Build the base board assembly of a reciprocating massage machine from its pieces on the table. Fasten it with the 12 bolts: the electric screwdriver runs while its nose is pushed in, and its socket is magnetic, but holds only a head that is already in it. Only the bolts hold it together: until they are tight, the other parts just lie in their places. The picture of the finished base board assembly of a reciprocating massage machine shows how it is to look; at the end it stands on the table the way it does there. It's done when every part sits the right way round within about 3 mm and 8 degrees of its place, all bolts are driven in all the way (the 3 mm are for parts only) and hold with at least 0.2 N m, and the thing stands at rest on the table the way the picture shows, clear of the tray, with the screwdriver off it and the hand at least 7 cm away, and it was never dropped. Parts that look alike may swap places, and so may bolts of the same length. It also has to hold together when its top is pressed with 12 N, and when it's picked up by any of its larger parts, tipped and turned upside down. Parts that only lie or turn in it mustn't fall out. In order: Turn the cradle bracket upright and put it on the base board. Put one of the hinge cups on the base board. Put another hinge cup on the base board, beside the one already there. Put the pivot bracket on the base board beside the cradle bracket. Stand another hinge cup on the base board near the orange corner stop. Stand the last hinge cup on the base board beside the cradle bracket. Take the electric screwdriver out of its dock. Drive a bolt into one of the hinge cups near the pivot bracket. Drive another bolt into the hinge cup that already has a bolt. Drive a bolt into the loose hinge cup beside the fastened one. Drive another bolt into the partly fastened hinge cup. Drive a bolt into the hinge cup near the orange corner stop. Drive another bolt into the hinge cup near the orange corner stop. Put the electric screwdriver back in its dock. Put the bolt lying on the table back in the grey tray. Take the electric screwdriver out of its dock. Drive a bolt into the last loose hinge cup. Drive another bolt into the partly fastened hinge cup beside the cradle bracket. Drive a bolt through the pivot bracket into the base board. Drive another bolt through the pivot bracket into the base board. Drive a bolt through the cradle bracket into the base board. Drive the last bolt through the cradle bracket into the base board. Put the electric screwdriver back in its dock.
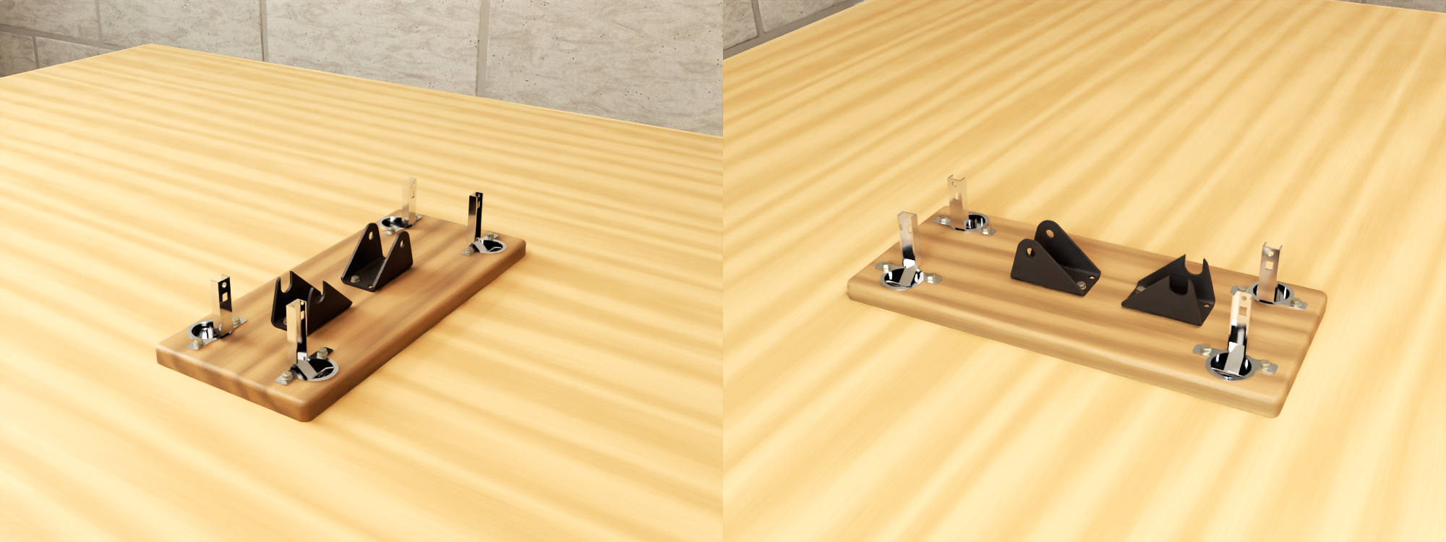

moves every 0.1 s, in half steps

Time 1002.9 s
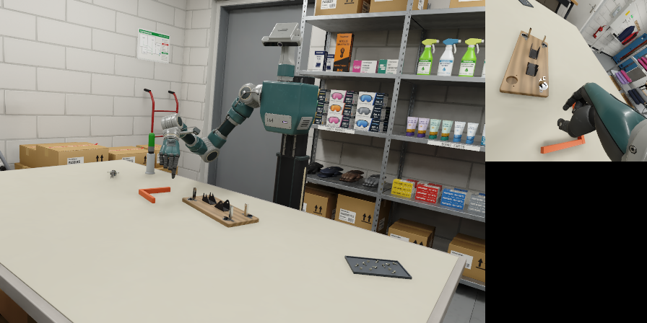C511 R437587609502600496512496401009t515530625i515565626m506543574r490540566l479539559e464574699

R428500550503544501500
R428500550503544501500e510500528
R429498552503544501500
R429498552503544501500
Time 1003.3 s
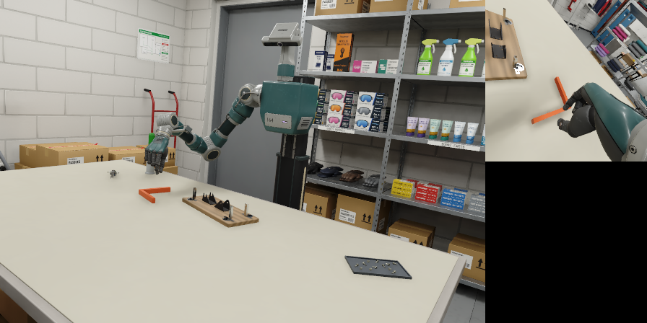C511 R421587621501600497479497402009t515530625i515565626m506543574r490540566l479539559e466573706

R426498551503544501500
R428500550503544501500t500499500
R429498552503544501500
R429498552503544501500e501500502
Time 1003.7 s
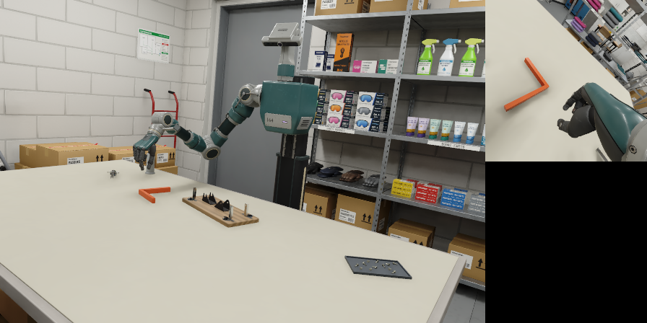C511 R404587632500600498447498415010t515529625i515565626m506543574r490540566l479539559e465572710

R429500552502544499500
R429500552502544499500
R429500552503544501500
R428500550503544501500
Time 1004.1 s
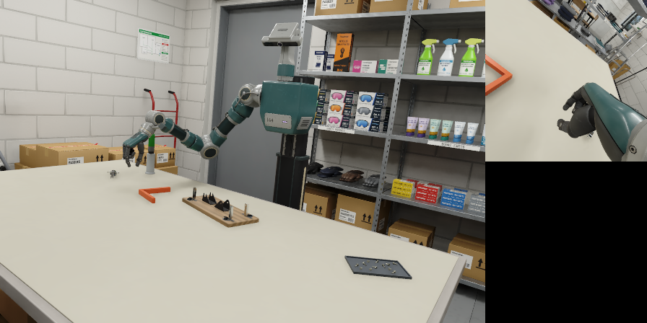C511 R388587644501600499422500437010t515529625i515565626m506543574r490540566l479539559e464572709

R426498551503544501500
R426498551503544501500
R428500550503544501500
R434502545503540501500
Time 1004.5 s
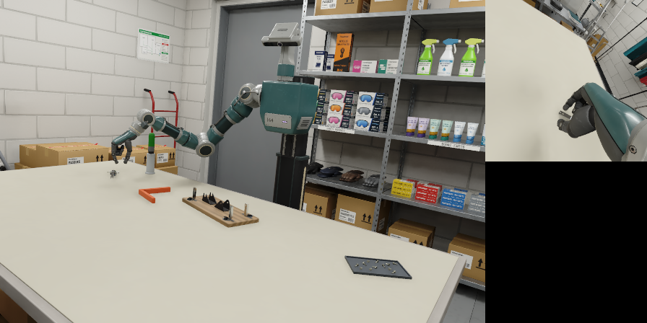C511 R371588655501600500406501466010t515529625i515565626m506543574r490540566l479539559e459569705

R444508541501532502500
R459512531502522504500
R477512518503512501500
R492508508
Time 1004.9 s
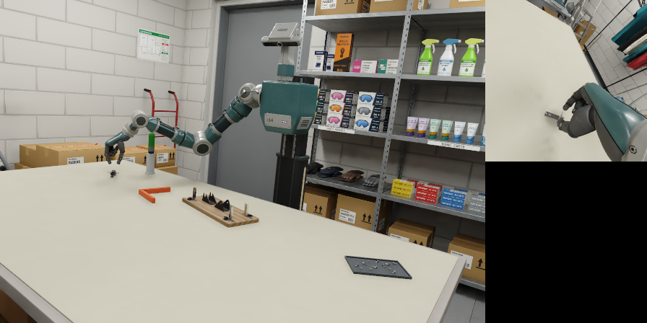C511 R363591661501600501402501480010t515529625i515565626m506543574r490540566l479539559e456567703

R499502503
R503500501
hold
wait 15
R502500499
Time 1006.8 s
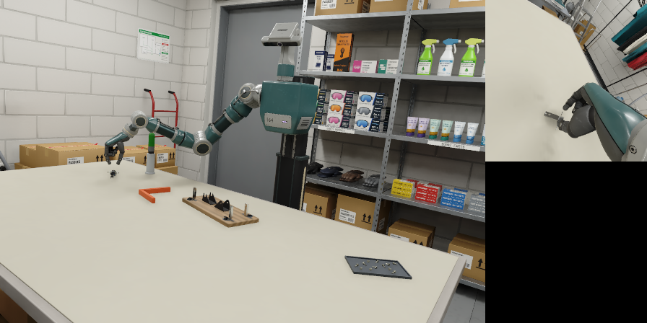C511 R363591661501600501402501479010t515529625i515565626m506543574r490540566l479539559e456567703

R502506495
R503516492
R502530488499498503500
R501542487
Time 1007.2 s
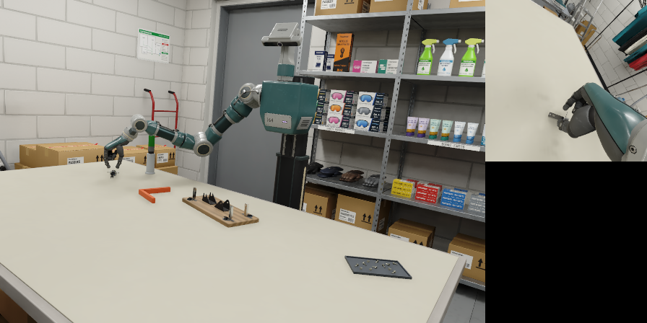C511 R362596659500600501402500479010t515529625i515565626m506543574r490540566l479539559e457568702

R501542491
R502536495500500500500
R504528498
R504520500
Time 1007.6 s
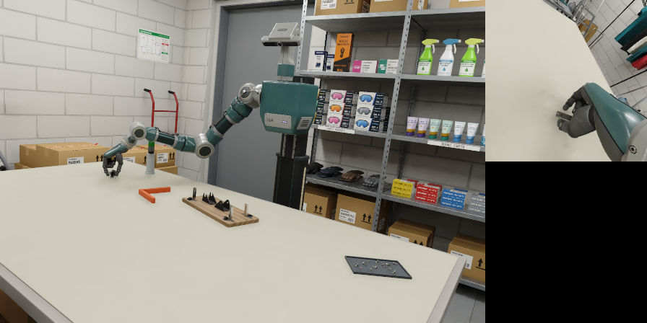C511 R362603658500600501402500478010t515529625i515565626m506543574r490540566l479539559e459570701

R503512501
hold
R502500499
hold
hold
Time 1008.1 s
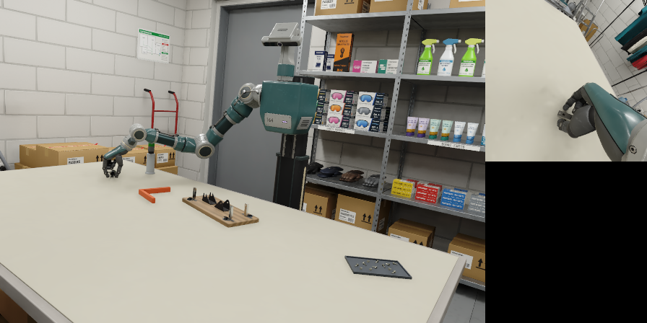C511 R362605658500600501402500478010t515529625i515565626m506543574r490540566l479539559e459570700

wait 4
Rt501505500i501494500
Rt501506500i501493500
Rt500506500i501493500
Rt500505500i501493500
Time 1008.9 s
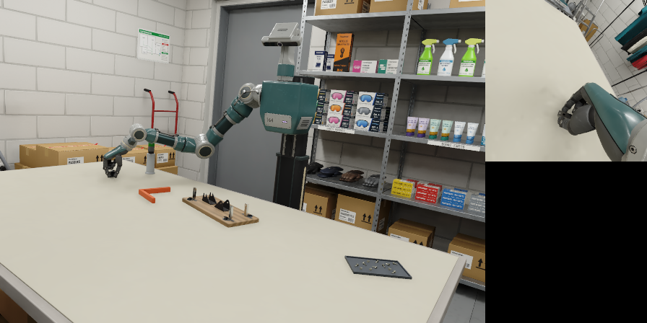C511 R362605658500600501402500478002t515534625i516559626m506543574r490540566l479539559e459570700

Rt500503500i501493500
Rt500502499i500496498m500500499r500500499
Ri500497498m500500498r500500498l500500499
hold
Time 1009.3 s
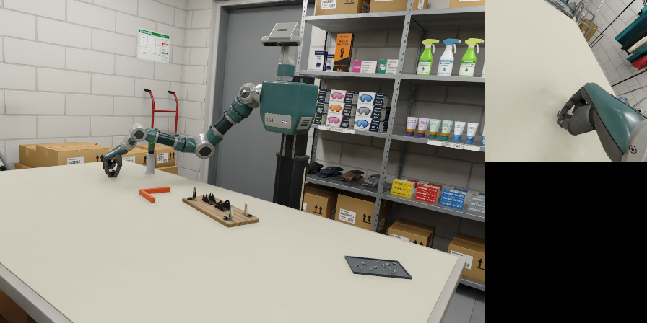C511 R362605658500600501402500478002t515533625i516557626m506543573r490540565l479539559e459570700

Rm500500498l500501498
Rr500501499
hold
Rm500500499
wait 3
R503494501
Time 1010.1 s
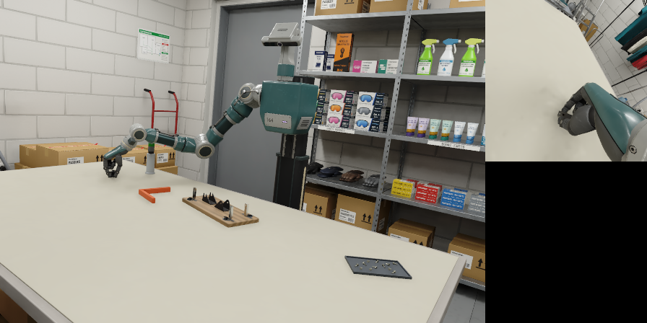C511 R362605658500600501402500478002t515533625i516557626m506544571r490541563l478540557e459570700

R503488503
R502478506t501503499
R501472506
R501468506
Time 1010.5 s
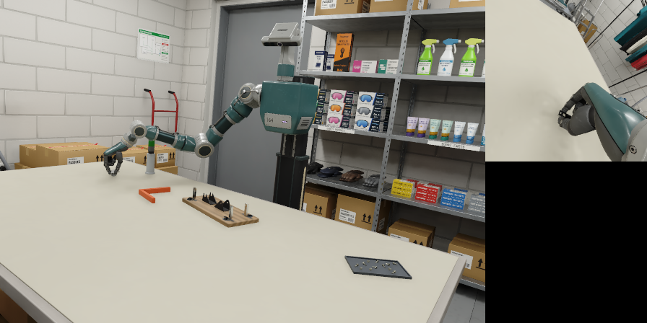C511 R362601659500600501402500479001t515534624i516557626m506544571r490541563l478540557e458569701

R502468506
R502468506
R502472506
R502478506
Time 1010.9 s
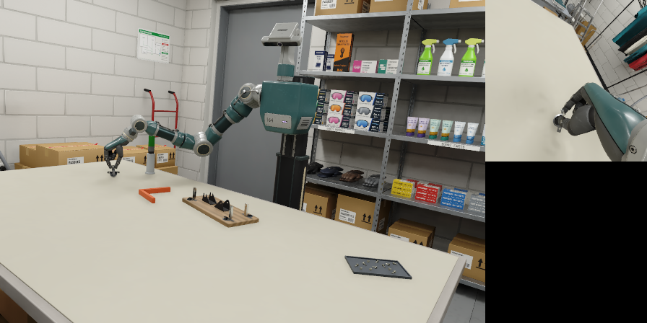C511 R362595660500600501402500479000t516535624i516556625m506543571r490541563l478540557e457568702

R502486504t500502500
R501492502
hold
hold
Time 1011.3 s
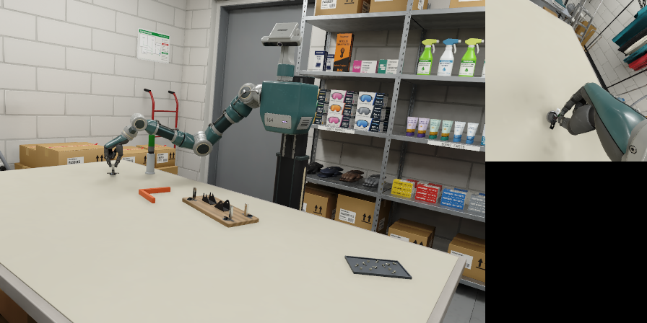C511 R362594660500600501402500479000t516535624i516556625m506543571r490541563l478540557e456567703

hold
hold
hold
hold
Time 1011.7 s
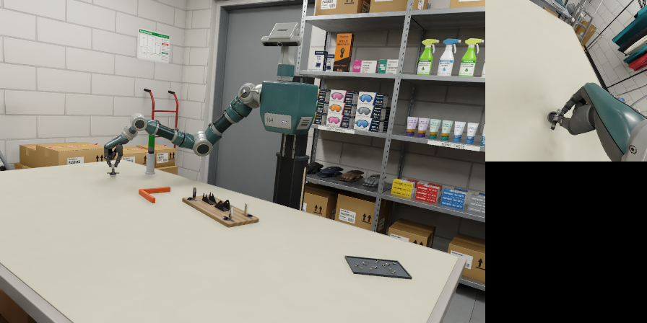C511 R362594660500600501402500479000t516535624i516556625m506543571r490541563l478540557e456567703

Rt500506499i501496499r500500499
Rt500507498i501494498m500500497r500500497l500500498
Rt500507498
Ri501493498m500500497r500500497l501501498
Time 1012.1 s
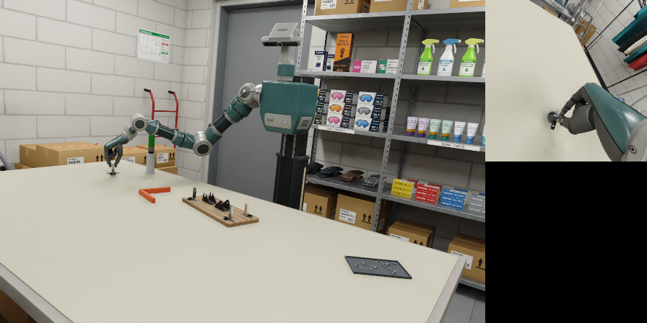C511 R362594660500600501402500479000t515537624i516555625m507544568r490541561l478540555e456567703

Rm500500497r500500497l501501498
Rm500500497l500501498
Rr499501498l500500498
Rt501507498m500501498
Rl500500499
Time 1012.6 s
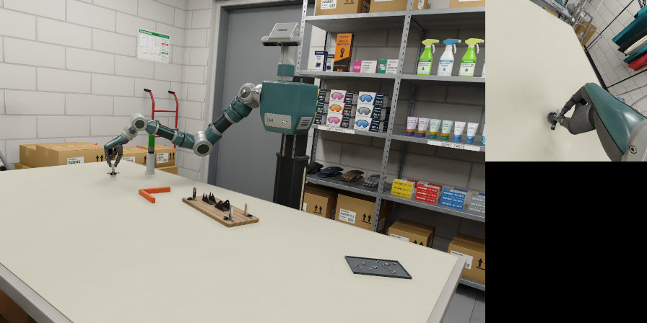C511 R362594660500600501402500479000t515536624i516555625m507544565r490542558l479541553e456567703

hold
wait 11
Rt502507498
hold
hold
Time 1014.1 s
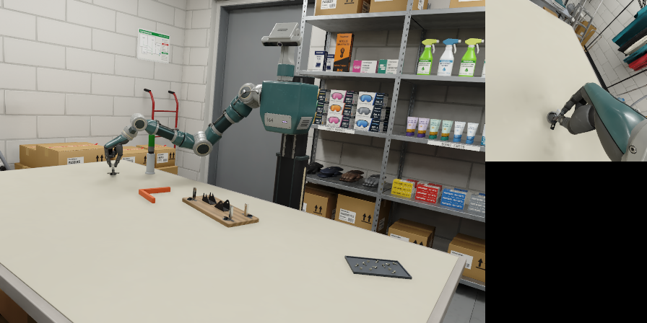C511 R362594660500600501402500479000t516536624i516555625m507545565r490542558l478541552e456567703

Rt501507498
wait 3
Rt500507498
hold
hold
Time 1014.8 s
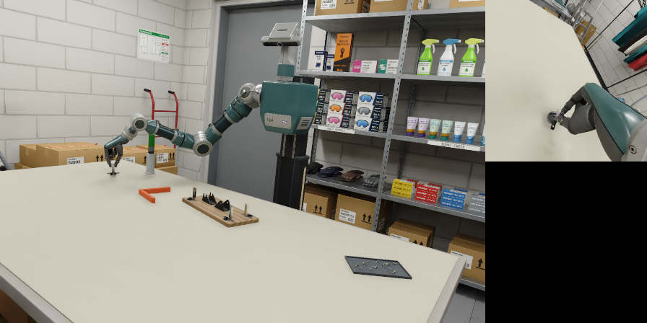C511 R362594660500600501402500479000t516536624i516555625m507545565r490542558l478541552e456567703

hold
hold
Rt501507498
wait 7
R503494501
R503484501
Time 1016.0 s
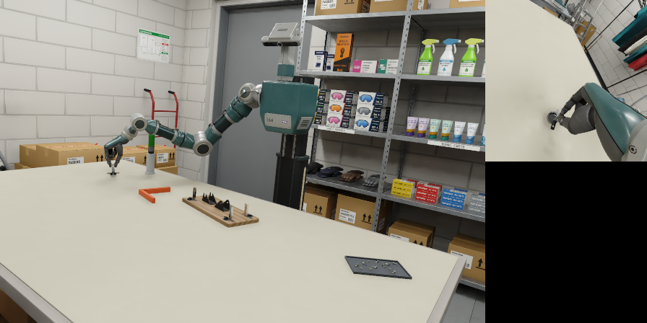C511 R362594660500600501402500479000t516536624i516555625m507545565r490542558l478541552e456567703

R502470499
R504450498
R507438497500498500500
R520442491500490500500
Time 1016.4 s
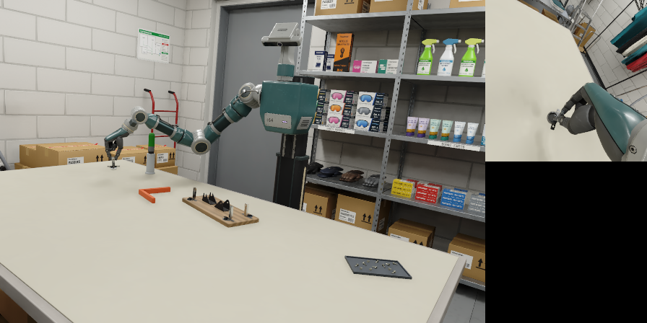C511 R362584660500600501402500478000t516536624i516555625m507545565r490542558l478541552e454565703

R537454484498482501500
R560474472497472499500
R578492463499462498500
R584498458497458499500
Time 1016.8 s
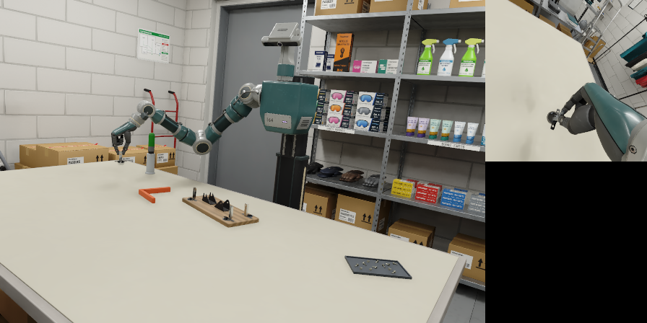C511 R374578654500600500409500459000t516536624i516555626m507545565r490542558l478541552e457567706

R587498459497458497500
R587498459497458497500
R586500457497458497500
R588500456497456497500
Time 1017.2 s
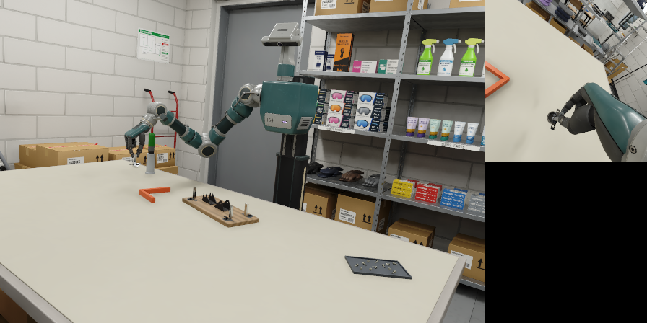C511 R392578645501600498426500432000t516536624i516555626m507545565r490542558l478541552e462570710

R588498456497456499500e518512501
R588500456497458499500
R588500456498458496500
R586500457498458496500
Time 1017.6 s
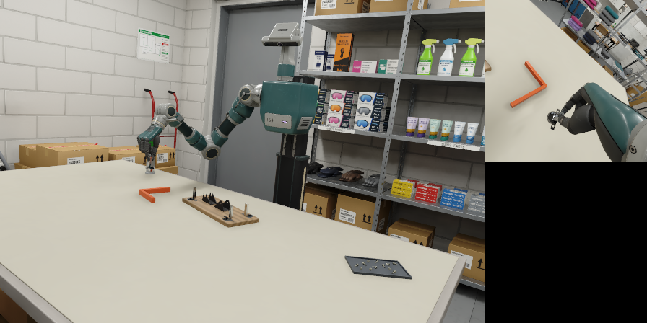C511 R411578635503600498452499412000t516536624i516555626m507545565r490542558l478541552e466572710

R585500455497458497500
R585500455497456497500
R586498457497456497500e502508484
R586498457497458497500
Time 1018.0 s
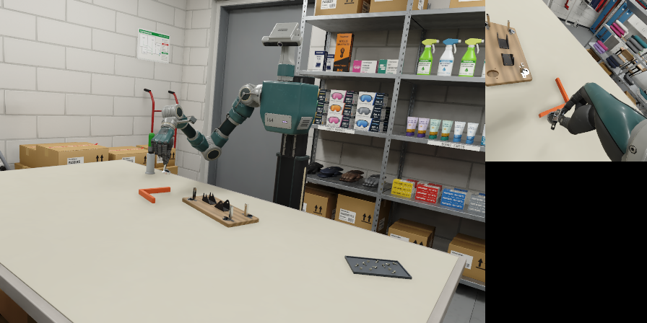C511 R430578625505600497483498402000t516536624i516555626m507545565r490542558l478541552e467574708

R586498457497458499500
R586498457497458499500
R585498455497458497500e500506465
R585500455497458497500
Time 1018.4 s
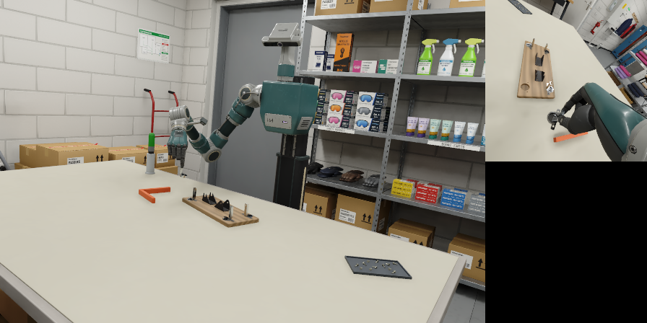C511 R448578616507600497514496401000t516536624i516555626m507545565r490542558l478541552e466575702

R584500458497458499500
R585498460497458499500
R582500459498460496500e503508451
R573510462498466496500
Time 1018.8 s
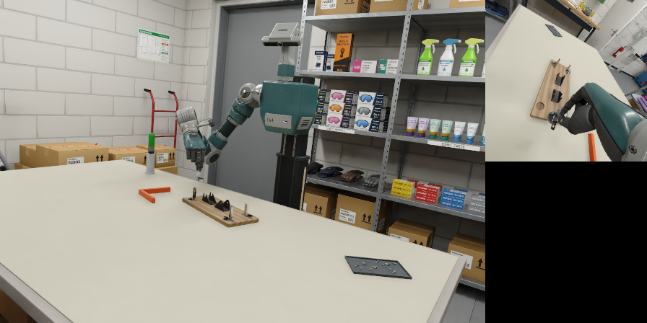C511 R466578606509600499545495411000t516536624i516555626m507545565r490542558l478541552e466576692

R559522471497474499500
R541536483497484499500
R523546492
R512540497500498500500
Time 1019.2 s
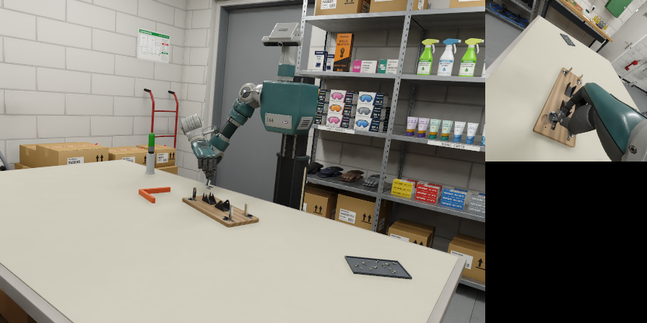C511 R475586602510600499556494417000t516536624i516555626m507545565r490542558l478541552e470578690

R508526499
R504512498
hold
hold
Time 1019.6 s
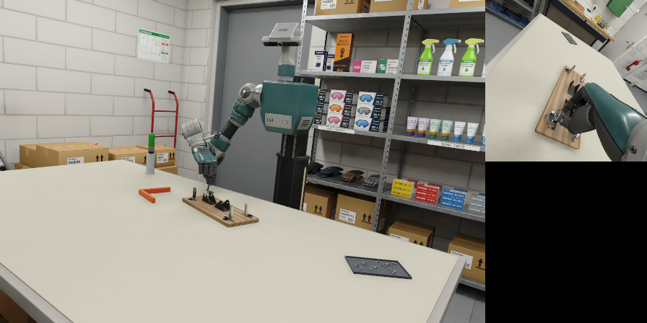C511 R476590602510600499557494418000t516536624i516555626m507545565r490542558l478541552e471579691

hold
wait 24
Ri501494498
hold
hold
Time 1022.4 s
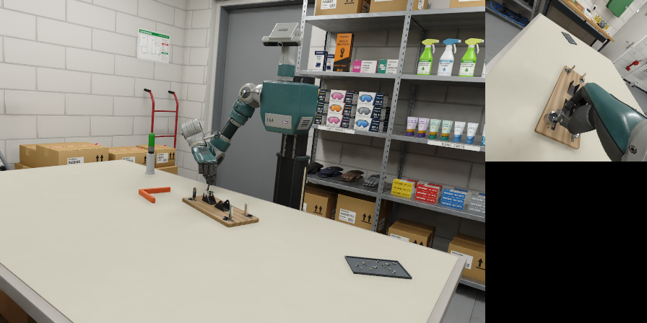C511 R476589602510600499556494418000t516536624i516555626m507545565r490542558l478541552e471579691

Rt502507498
hold
hold
Rt501507498
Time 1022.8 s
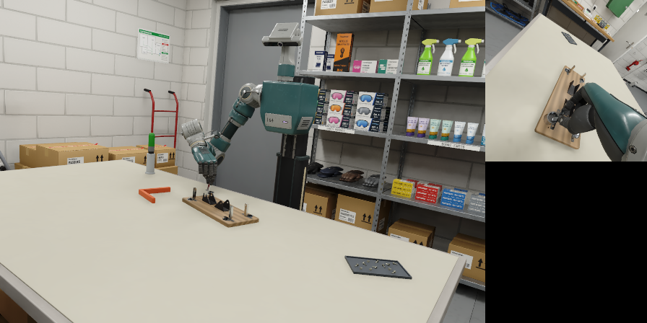C511 R476589602510600499556494418000t517536624i516555626m507545565r490542558l478541552e471579691

Rt500507498
hold
hold
hold
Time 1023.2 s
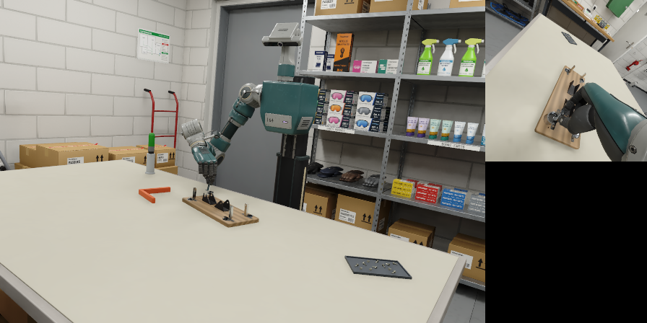C511 R476589602510600499556494418000t516536624i516555626m507545565r490542558l478541552e471579691

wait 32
Rt500507498
hold
hold
hold
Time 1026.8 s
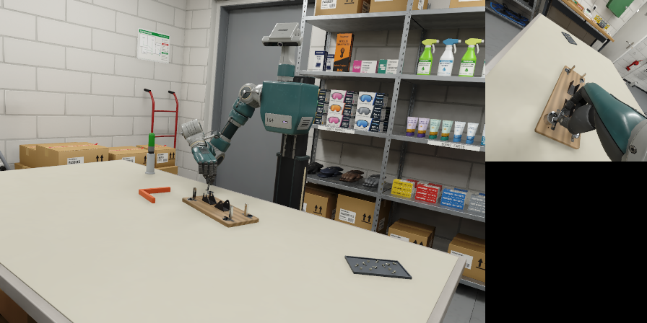C511 R476589602510600499556494418000t516537624i516555626m507545565r490542558l478541552e471579691

hold
hold
hold
hold
hold
Rt501507498
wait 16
R505502502
R509506505497500503500
R510508504495500504500
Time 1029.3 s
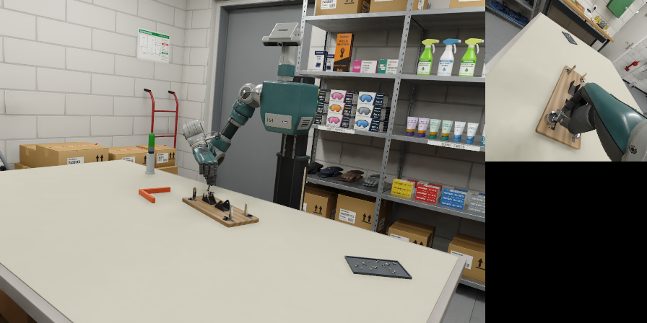C511 R477590602508600498557493418000t516537624i516555626m507545565r490542558l478541552e471579692

R509510505
R505510502
R504508500
R505506502
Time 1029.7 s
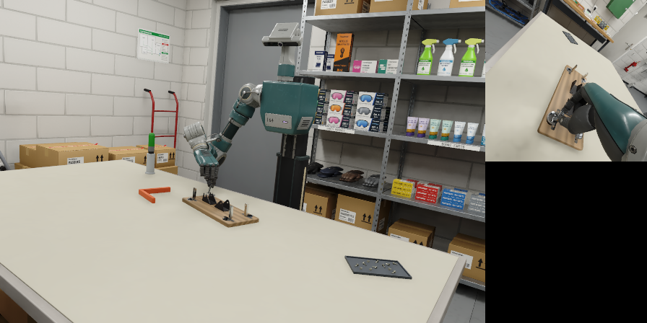C511 R478592602508600497557493418000t516537624i516555626m507545565r490542558l478541552e473580694

R506502504
R503500503502500499500
R502502499505500496500
R498504494509500490500
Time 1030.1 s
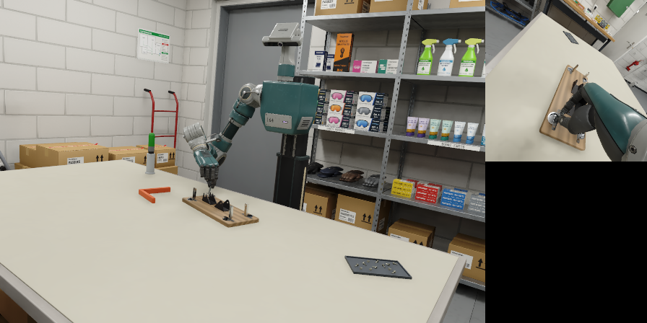C511 R478593603511599499556494418000t516537624i516555626m507545565r490542558l478541552e473580694

R492504492513500484500e495500474
R490504491512500482500
R492506492512500482500
R495506493511500485500
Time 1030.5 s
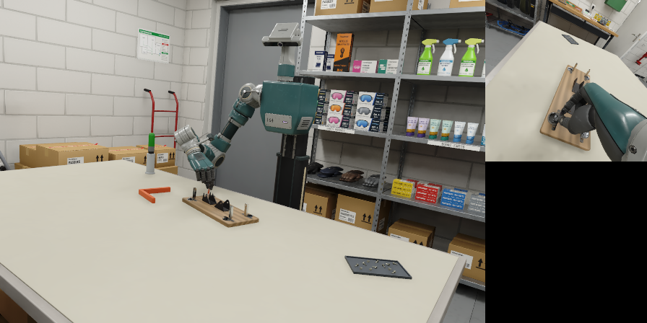C511 R476594601524597509556494417000t516537624i516555626m507545565r490542558l478541552e471579688

R496506495509500490500
R497506497506500493500
R499506498
R502504499
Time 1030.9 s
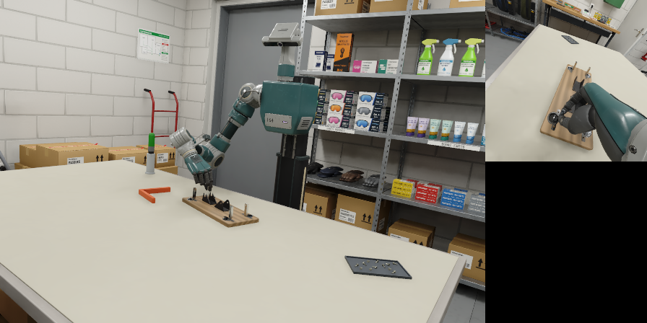C511 R475596601528595512555494417000t516537624i516555626m507545565r490542558l478541552e471579685

Rt502507498
hold
hold
Rt501507498
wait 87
Ri501495498
Rt500506498
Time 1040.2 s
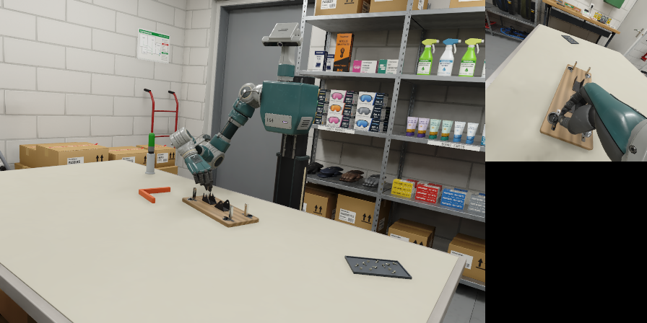C511 R475596601528595512555494417000t516536624i517555625m507545565r490542558l478541552e471579685

Rt500503499i500498499
Rt500499500i499500500
Ri500501500
Rt500498500i500502500
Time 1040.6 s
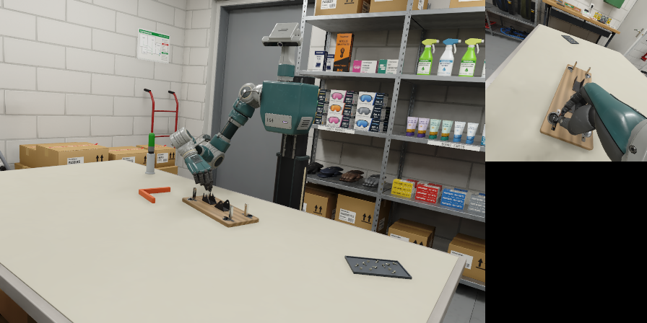C511 R475596601528595512555494417001t515535624i516557625m507545565r490542558l478541552e471579685

hold
hold
Rt500496500i499506500m500500502r500499502l500499501
Rt500499500i499503500r500500502l501498503
R503490501t500496500i499506500m500497505r501497504l501497503
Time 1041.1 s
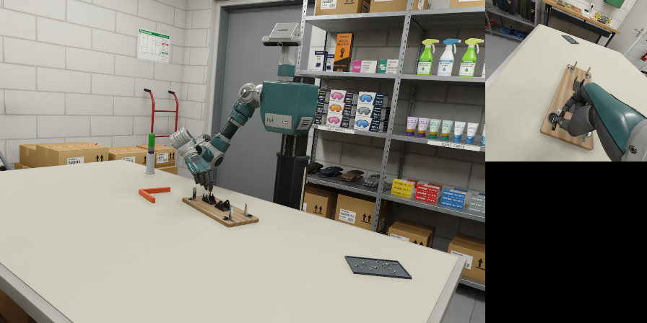C511 R475596601528595512555494417006t515532624i516561625m507545566r490541559l478540553e471579685

R503480501m500499504r501498504l501499505
R500468500
R500458500m500500502r500500502
R503460501m500500502r500500502
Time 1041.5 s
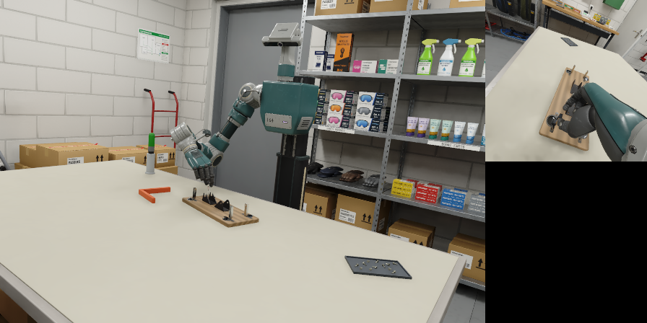C511 R475591601528595512555494417009t515530624i515564625m507543570r491539563l479539558e469578684

R504472500l500500501
R503484501m500500502l500500501
Rm499500502r500501501
Rm499500502
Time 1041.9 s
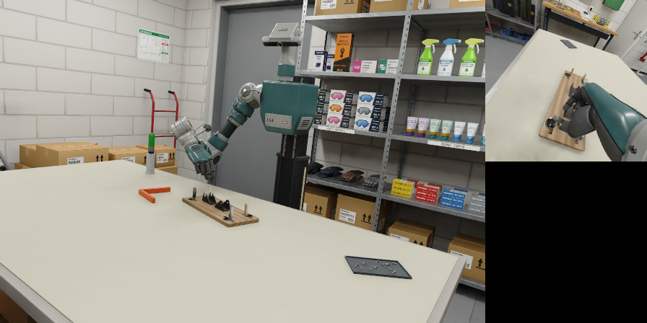C511 R475586601528595512555494417009t515530624i515565625m506543573r491540565l479539559e468577683

Rm500501502
Rr499500501
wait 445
Rt500499501i500502501
Rt499490502i500512502m499500511r500499505l500500501
Rt499476502i500525502m498509532r500503527l501498514
